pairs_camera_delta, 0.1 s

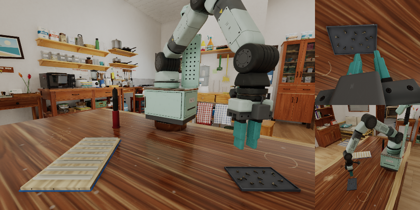R 243 105 391, -1 99 16, -99 1 -14, 28. Camera 270, 1 -99 -16

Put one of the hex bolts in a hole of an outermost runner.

position x=+33 y=+10 z=-18 rotation rx=+0.0 ry=+6.4 rz=+1.0
